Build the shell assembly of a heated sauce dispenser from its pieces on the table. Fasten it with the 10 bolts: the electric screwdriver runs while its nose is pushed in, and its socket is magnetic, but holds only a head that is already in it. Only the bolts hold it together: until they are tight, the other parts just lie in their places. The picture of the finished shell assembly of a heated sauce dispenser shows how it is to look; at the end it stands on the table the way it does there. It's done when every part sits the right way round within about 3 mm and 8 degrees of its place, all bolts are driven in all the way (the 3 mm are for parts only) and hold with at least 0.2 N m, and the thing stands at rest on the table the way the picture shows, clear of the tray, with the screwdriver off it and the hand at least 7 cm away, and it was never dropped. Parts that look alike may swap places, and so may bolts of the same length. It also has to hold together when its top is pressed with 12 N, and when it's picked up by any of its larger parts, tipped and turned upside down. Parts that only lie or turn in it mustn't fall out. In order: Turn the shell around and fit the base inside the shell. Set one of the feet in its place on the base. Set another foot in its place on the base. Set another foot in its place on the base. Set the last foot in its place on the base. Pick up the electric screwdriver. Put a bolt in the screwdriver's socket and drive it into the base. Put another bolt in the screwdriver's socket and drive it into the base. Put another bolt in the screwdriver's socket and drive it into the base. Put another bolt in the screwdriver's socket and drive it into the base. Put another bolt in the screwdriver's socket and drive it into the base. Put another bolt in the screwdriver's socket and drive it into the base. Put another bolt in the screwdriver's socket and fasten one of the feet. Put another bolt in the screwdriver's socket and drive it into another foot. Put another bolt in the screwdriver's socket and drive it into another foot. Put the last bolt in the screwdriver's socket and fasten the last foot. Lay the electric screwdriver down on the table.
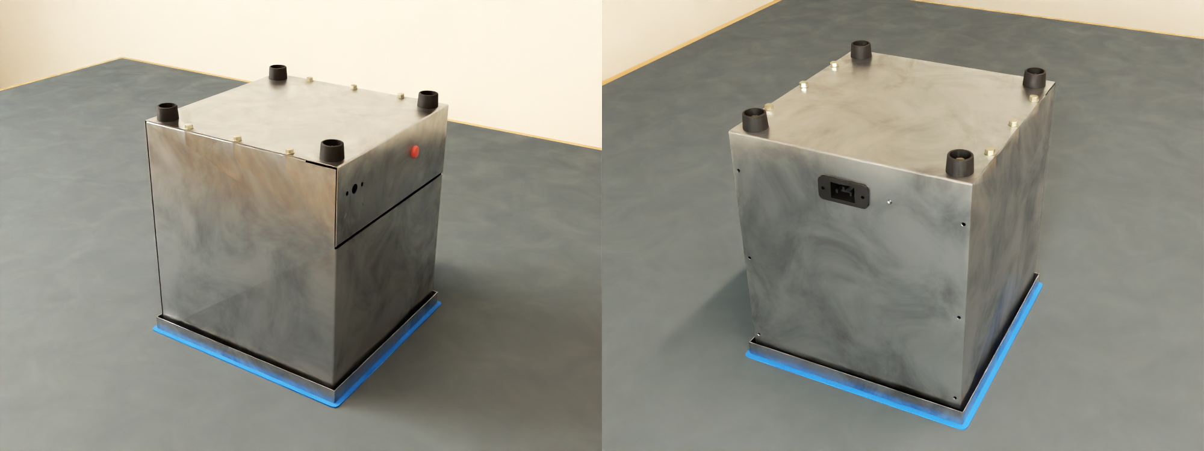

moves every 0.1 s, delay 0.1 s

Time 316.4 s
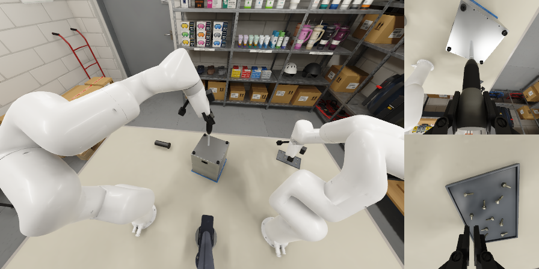C547 R645691375514598484575500566006e611569303 L508597366542591502497500600034e425562277

R500503500498501498500
R499506500498500498500
R501506500498500498500
R500508499
R500507500499500499500
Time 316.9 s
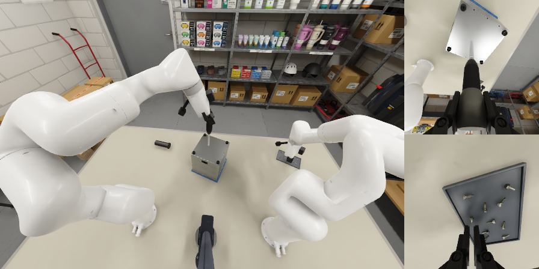C547 R645693375516597481575500566006e612570305 L508597366542591502497500600034e425562277

R500505500
R500503500
R500501500
hold
hold
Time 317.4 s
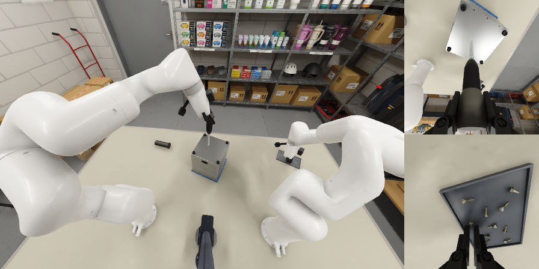C547 R645695375517597481575500566006e613571306 L508597366542591502497500600034e425562277

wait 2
R500501500
hold
R500502500
R500502500
hold
R500502500
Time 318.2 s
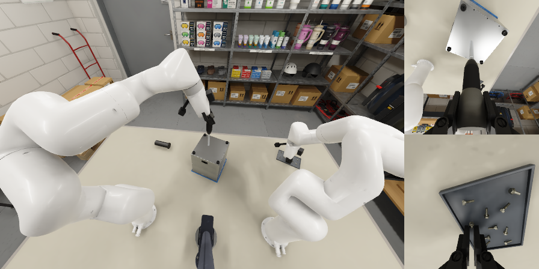C547 R645696375517597481575500566006e613571307 L508597366542591502497500600034e425562277

R500502500
R500503500
hold
R500500500 L500500500
hold
hold
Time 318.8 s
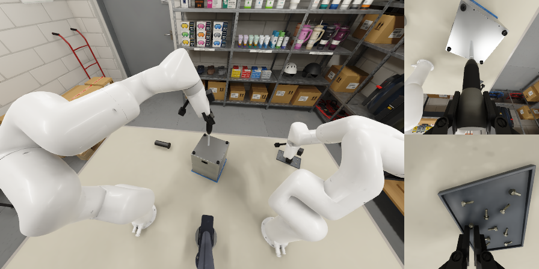C547 R645696375517597481575500566006e613571307 L508597366542591502497500600034e425562277

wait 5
R499501500
hold
hold
R500501499499500500495
hold
hold
hold
R500499500
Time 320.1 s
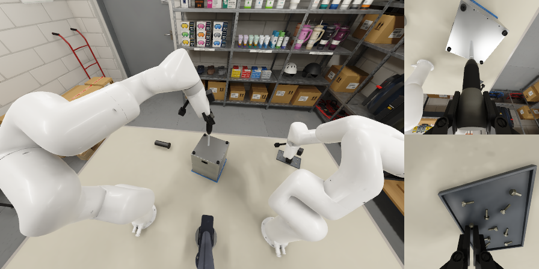C547 R645696375517596480575500566002e614571307 L508597366542591502497500600034e425562277

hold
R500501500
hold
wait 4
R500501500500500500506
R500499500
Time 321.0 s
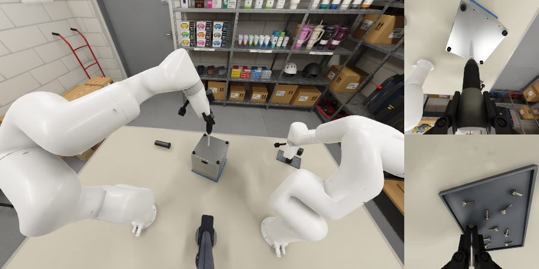C547 R645696375517596480575500566002e613571307 L508597366542591502497500600034e425562277

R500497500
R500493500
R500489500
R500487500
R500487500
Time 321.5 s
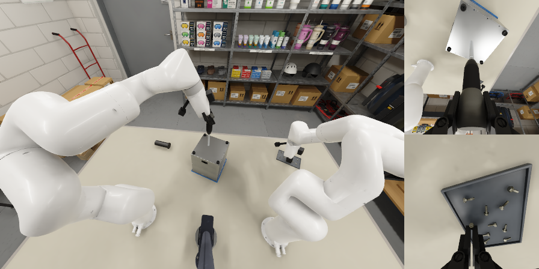C547 R645694375517596480575500566002e612570306 L508597366542591502497500600034e425562277

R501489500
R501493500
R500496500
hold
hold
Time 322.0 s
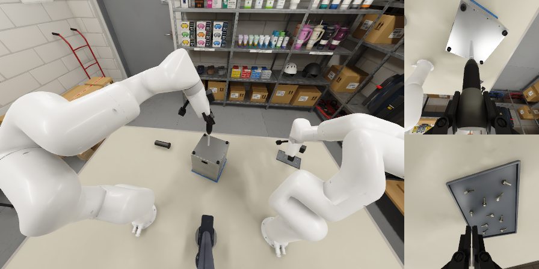C547 R645689375517596480575500566002e610569304 L508597366542591502497500600034e425562277

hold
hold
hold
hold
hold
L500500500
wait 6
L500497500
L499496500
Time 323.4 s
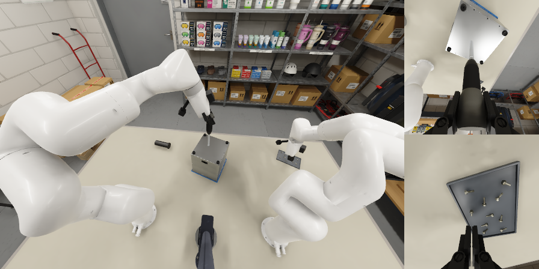C547 R645689375517596480575500566002e610569304 L508598366542591502497500600034e425562277

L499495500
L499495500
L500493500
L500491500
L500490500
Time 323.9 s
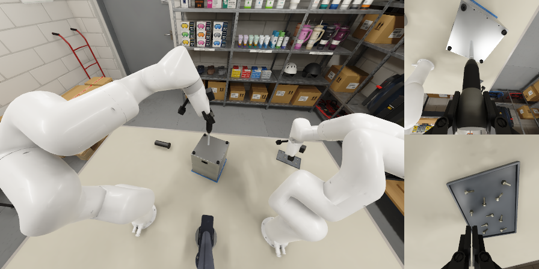C547 R645689375517596480575500566002e610569304 L508595366542591502497500600034e425562277

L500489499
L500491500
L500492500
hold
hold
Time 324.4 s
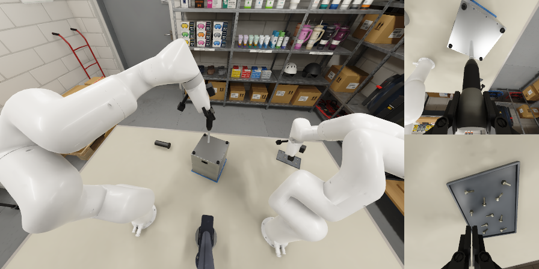C547 R645689375517596480575500566002e610569304 L508591366542591502497500600034e426561278

hold
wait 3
R500500500500500500507 L500499500
R500498501501503500500
R500496501502507500500
R501491502504514500500
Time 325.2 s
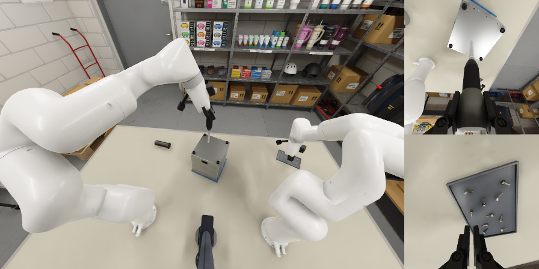C547 R645689375517597480577500564008e610569304 L508591366542591502497500600034e426561278

R503489503506521500500
R506489505508529501500
R508491505509534502500
R509498504508537502500
R508505504507537502500
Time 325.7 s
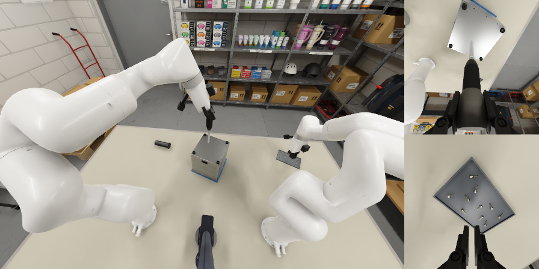C547 R648684377508599487597495522008e609567302 L508591366542591502497500600034e426561278

R505513502506533503500
R503516502505527503500
R501515501504519502500
R499512500502511501500
R500506500501506500500
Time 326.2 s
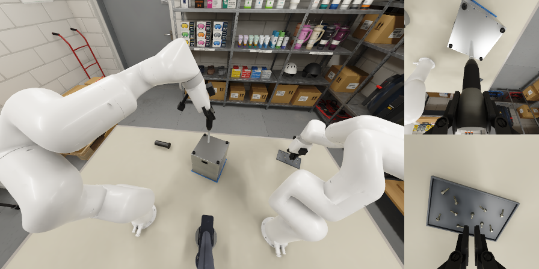C547 R650690378499600494597500474008e612569304 L508591366542591502497500600034e426561278

hold
hold
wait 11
R500501500
R500502500
R500505500500501501500
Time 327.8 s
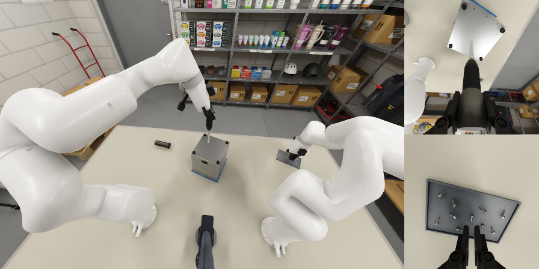C547 R650691378499600494596500471008e613570304 L508591366542591502497500600034e426561278

R500508500501503500500
R500510500501504500500
R499509501
R500508501500502500500
R500506500
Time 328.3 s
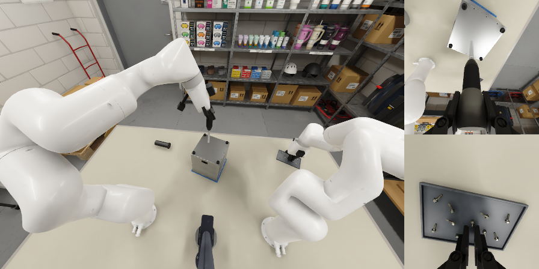C547 R649695379498600495594500467008e614571306 L508591366542591502497500600034e426561278

R500505500
hold
R500502500
hold
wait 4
R500502500500500500495
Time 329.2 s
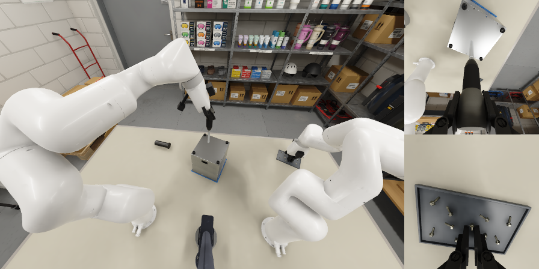C547 R649697379498600495594500466008e615572307 L508591366542591502497500600034e426561278

hold
hold
hold
hold
hold
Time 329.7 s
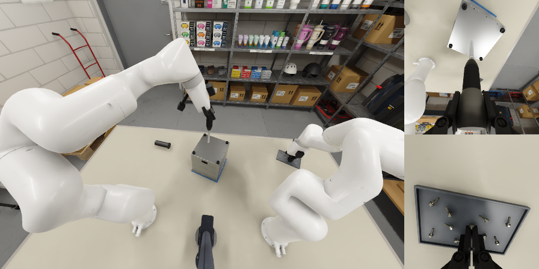C547 R650697379498600495594500466002e615572307 L508591366542591502497500600034e426561278

hold
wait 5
R499500499500500501506
R499498499
R500495499
R500490500
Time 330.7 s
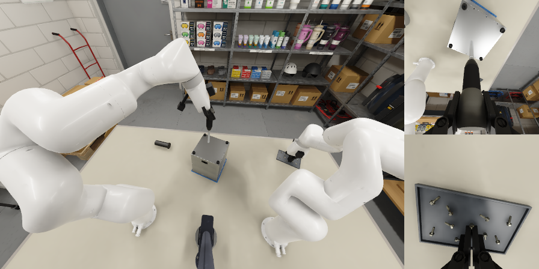C547 R649697378497600495594501466002e615571306 L508591366542591502497500600034e426561278

R500487500
R500486500
R500489500
R501491500
R499495500
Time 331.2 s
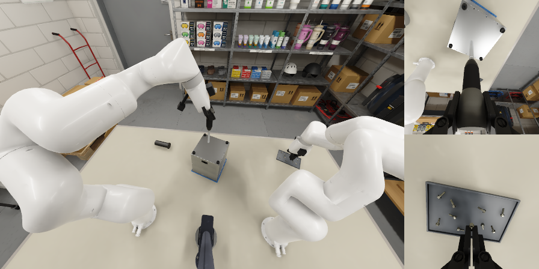C547 R649691378497600496594501466002e612569304 L508591366542591502497500600034e426561278

hold
hold
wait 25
L500499500
R500495500499499500500 L503496501
R499489501499498501500 L508492503
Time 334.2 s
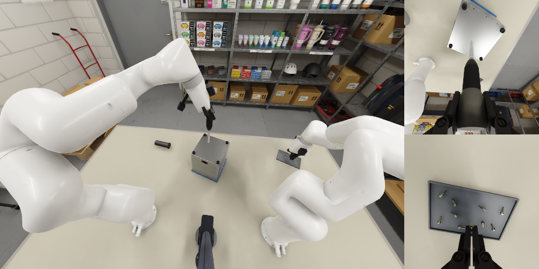C547 R649690378497600495594501466002e612569303 L508591366542591502497500600034e426561278

R495478502499494503500 L512488505
R491470500498490507500 L515486506
R485462501498484511500 L514486506
R479458501497479516500 L513489504
R470457502498475519500 L507494503
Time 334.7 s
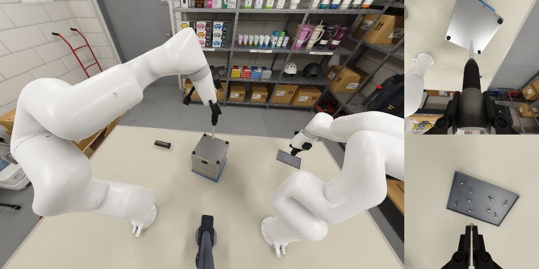C547 R645676379488599492598511483002e609567300 L515585369542591502497500600034e427560285

R464459502498473521500 L503497501
R459464503500473522500
R455470503501473524500e511505505
R452477503503474525500
R449483504505475525500
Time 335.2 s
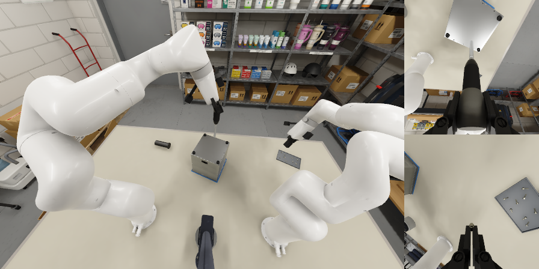C547 R625657380460589480585545528002e609567300 L516584369542591502497500600034e428560287

R447488505507477525500
R447492504508478525500
R446492504509479526500
R445490504511480527500
R447488505512482527500e514511509
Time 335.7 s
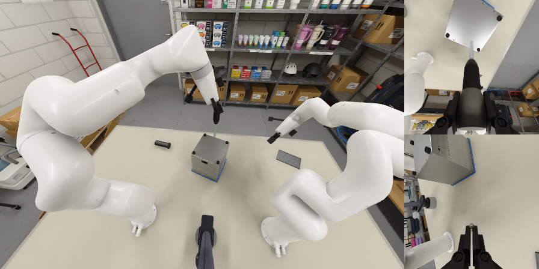C547 R597651382435569469541566563002e614570304 L516584369542591502497500600034e428560287

R449486505513483527500
R450484504514485527500
R448481504516486528500
R448482502516488528500
R449482501517490528500
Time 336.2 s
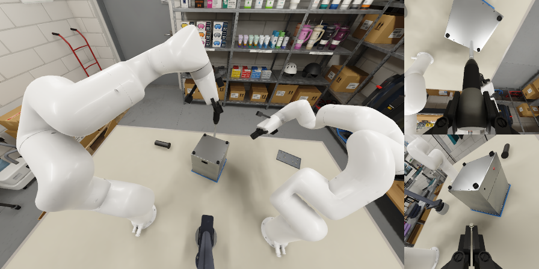C547 R571643384418542462489554584002e620576310 L516584369542591502497500600034e428560287

R449484498518493528500
R449488495518494528500
R449493490516496526500
R449496486514497522500
R450499483511499516500e504506505
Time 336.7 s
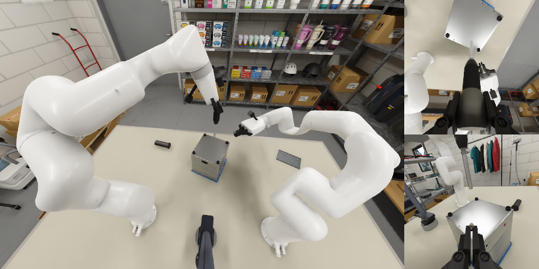C547 R544636381410512459461514591002e624581314 L516584369542591502497500600034e428560287

R451502481507500511500
R457504482503501506500
R459505482
R469505487
R478504490500500499500
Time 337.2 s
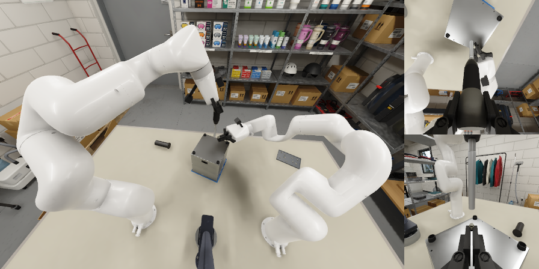C547 R521637372409502459459500591002e623583317 L516584369542591502497500600034e428560287

R490502495
R496501498
hold
hold
hold
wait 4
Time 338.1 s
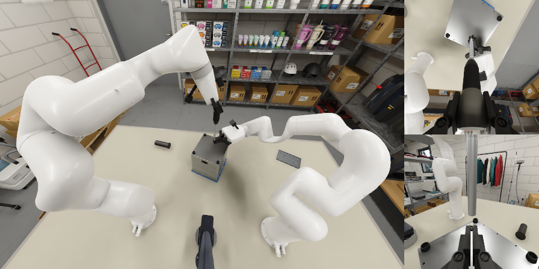C547 R517638370409503459459500591002e622582317 L516584369542591502497500600034e428560287

R500500500500500500508 L500500499
L500503498
L500505497
L500506497
L500505498
L500505499
